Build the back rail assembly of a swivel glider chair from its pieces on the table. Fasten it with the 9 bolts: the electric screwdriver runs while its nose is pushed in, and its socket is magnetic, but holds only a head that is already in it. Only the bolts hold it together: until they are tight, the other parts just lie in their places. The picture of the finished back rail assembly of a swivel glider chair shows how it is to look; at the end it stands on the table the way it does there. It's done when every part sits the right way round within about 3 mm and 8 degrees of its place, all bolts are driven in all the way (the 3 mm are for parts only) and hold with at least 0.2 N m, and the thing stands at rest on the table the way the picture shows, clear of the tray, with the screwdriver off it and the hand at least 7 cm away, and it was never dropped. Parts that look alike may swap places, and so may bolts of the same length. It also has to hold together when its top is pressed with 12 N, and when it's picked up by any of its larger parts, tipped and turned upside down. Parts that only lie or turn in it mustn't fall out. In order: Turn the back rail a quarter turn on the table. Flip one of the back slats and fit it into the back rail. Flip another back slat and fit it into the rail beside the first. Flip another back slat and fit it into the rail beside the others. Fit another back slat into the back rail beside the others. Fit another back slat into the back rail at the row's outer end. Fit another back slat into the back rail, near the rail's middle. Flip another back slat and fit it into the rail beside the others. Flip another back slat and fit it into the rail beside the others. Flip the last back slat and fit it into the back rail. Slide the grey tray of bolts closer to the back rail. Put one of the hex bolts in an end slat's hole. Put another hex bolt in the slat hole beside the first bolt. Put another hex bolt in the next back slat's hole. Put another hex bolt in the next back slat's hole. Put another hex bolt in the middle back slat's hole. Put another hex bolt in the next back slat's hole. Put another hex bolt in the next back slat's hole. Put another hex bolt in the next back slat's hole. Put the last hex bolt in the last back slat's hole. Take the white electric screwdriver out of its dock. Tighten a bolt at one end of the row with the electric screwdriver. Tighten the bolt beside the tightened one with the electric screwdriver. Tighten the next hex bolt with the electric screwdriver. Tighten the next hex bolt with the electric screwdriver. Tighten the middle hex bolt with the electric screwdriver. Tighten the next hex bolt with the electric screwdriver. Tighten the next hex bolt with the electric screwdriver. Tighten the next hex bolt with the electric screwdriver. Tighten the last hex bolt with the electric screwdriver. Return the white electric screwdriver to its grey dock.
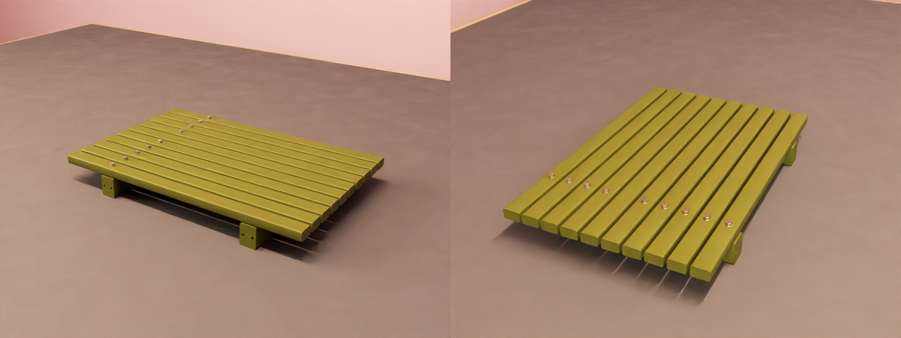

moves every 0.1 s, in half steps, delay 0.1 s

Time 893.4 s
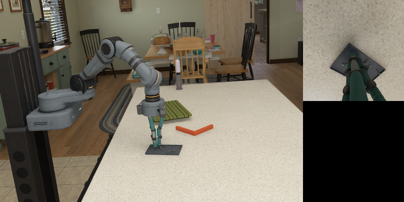C516 R495657617500600500538500592010e455551646

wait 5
R500502500
hold
R500504500
R498506501
R498508501
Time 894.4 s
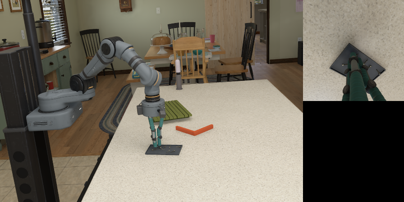C516 R495657617500600500538500592010e455551646

R499508498
R501508497
R499508498
R500508500
R500500500
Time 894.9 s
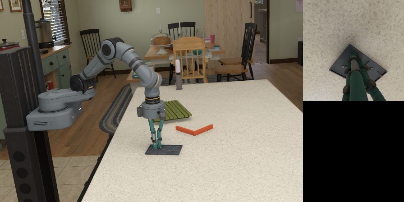C516 R495659617500600500538500592010e455552646

hold
hold
hold
hold
hold
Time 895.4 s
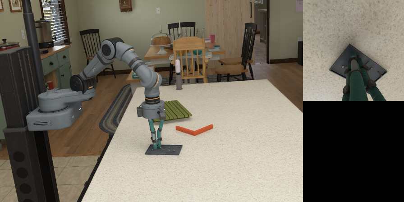C516 R495659617500600500538500592010e455552646

R500500500500500500503
R500502500500500500503
R498504501500500500503
R500506500500500500496
R500506500500500500487
R500506500
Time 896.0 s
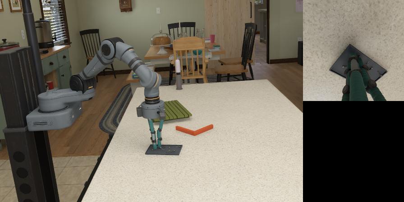C516 R495659617500600500538500592006e455552646

hold
hold
hold
hold
hold
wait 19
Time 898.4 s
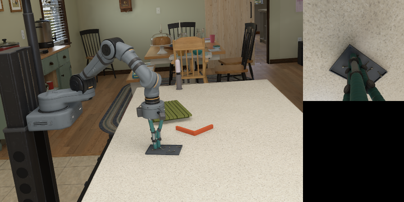C516 R495659617500600500538500592005e455552646

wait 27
R500500500
R500488500
R501470502502498499500
R502452506502494499500
R505446513506488498500
R511448526509478496500
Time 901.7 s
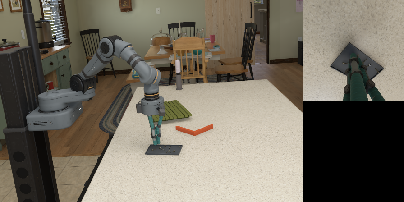C516 R495652618501600501535499594005e452548647

R517458536514468492500
R522470547517458488500
R526480552518454486500
R526484552519452483500
R526484552518450481500
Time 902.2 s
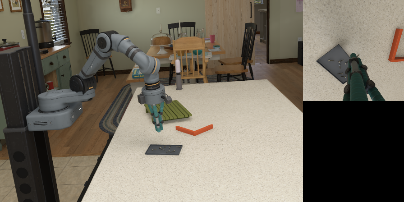C516 R500642630507598516499484599005e451544648

R526482552517452478500
R527482554516452476500
R525482553515452474500
R525482553515454474500
R526482552514454472500
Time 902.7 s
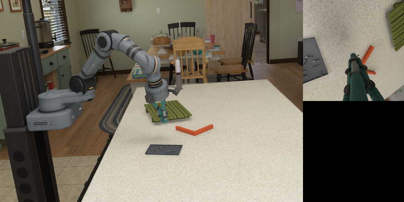C516 R507637644516592535452476584005e451544647

R526484552513454469500
R524484551512456467500
R523482553511458465500
R523484555511460465500
R525488554510460463500
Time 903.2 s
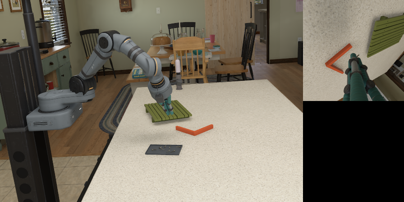C516 R514633659523581553416489554005e453545647

R527492554507462460500
R527496554506464458500
R527500554508464457500
R529504553508466457500
R530508550507468456500
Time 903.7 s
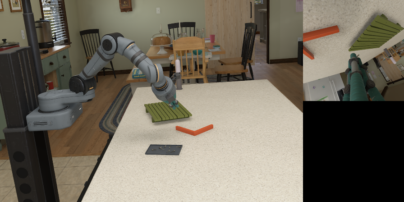C516 R522631674530567568404521521005e458549647

R529508553504470453500
R527506554503472451500
R527506554503474451500
R527508554503476451500
R526510552503476451500
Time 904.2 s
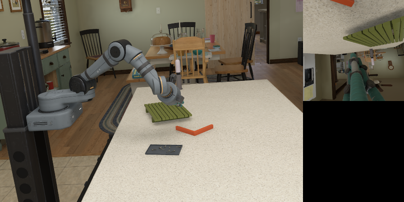C516 R529633688535549580420560498005e465558649

R526510552504478448500
R526508552503482446500
R526506550501484447500
R525508548501486447500
R525512548502488449500
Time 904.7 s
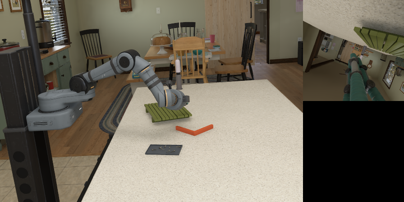C516 R536636703538529588460591487005e473572653

R522518543502492454500
R517524536500496463500
R513526525501498476500
R507524512499500487500
R505518502
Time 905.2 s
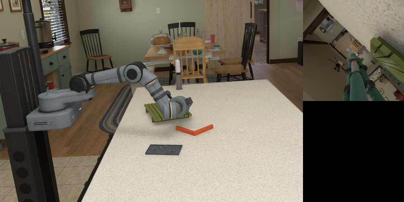C516 R541641712539514591493599487005e477586657

R500510500500500500500
hold
R500500500500500500500
hold
hold
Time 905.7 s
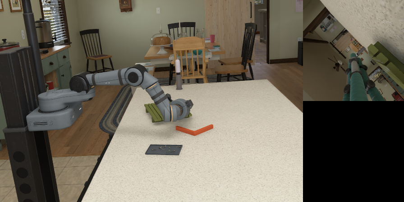C516 R542643713540514591494599487005e477587657

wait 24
R496502502
R491508504
R483514507
R477520508
R481520506
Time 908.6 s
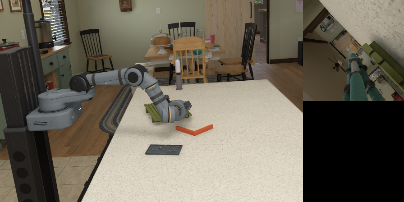C516 R538646714540514591494599487005e477587657

R489516505
R496510502
hold
hold
R500500500
hold
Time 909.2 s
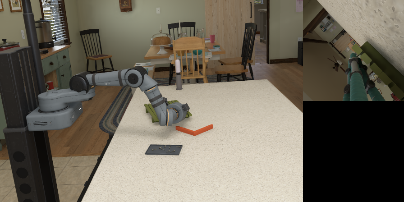C516 R537648714540514591494599487005e477588657

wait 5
R500502500
R500504500
R500504500
R500504500
R500504500
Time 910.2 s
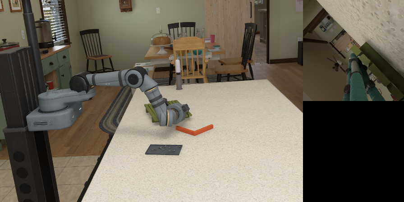C516 R537649714540514591494599487005e477589657

R500504500
hold
R500502500
R500504500
hold
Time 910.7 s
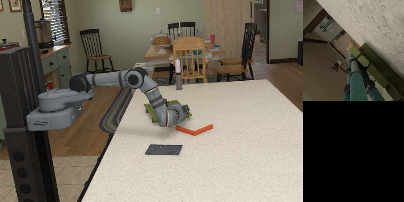C516 R537650714540514591494599487005e477590657

hold
hold
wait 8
R501498502500500500514
R501498502500500500503
R498498501500500500506
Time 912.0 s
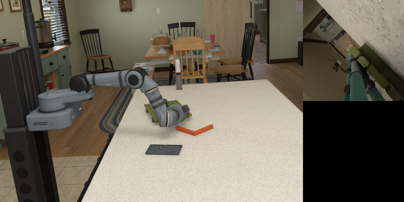C516 R537650715540514591494599487008e477590657

hold
R499498498500500500505
R502496499
hold
hold
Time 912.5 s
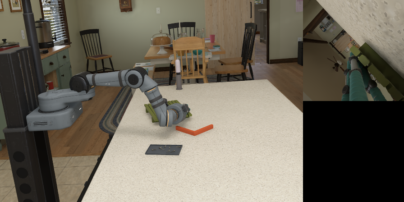C516 R537649714540514591494599487013e477589657

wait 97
R499492498
R498484496497500499500
R495478483490500498500
R490476467483498496500
R485480443473496492500
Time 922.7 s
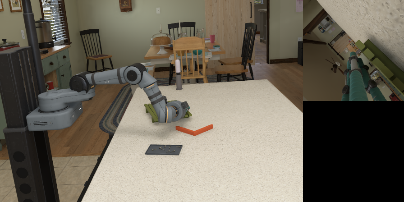C516 R536645711540520590496598480013e475582655

R479490424463492490500
R477500410457488490500
R476508402452486490500
R474512398450484491500
R471510397450482491500
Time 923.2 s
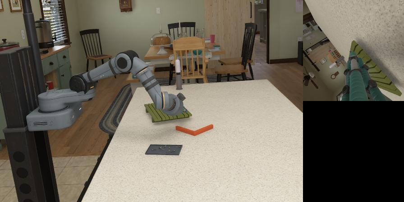C516 R529645686535551579509582443013e467565647

R471510397451480493500
R471510397452478494500
R470510400453476496500e481476491
R470508400453474496500
R470508400454472498500
